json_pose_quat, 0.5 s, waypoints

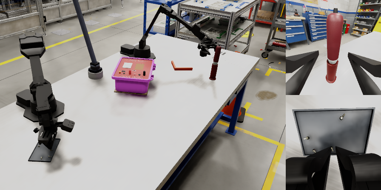R 338 -656 25, -1 1 -100, -56 83 1, 9. L 624 486 167, 72 -64 -27, -66 -75 2, 62. Camera 1162 -1195 852, -47 72 -52, 83 56 3
{"right": {"position": [0.338, -0.656, 0.025], "rotation": [0.003, 0.294, -0.956, -0.004], "gripper": 0.009}, "left": {"position": [0.624, 0.486, 0.167], "rotation": [0.220, 0.746, -0.276, 0.564], "gripper": 0.062}}

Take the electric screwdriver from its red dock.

{"right": {"gripper": 0.010}, "left": {"position": [0.654, 0.458, 0.157], "rotation": [0.221, 0.749, -0.273, 0.561], "gripper": 0.061}}
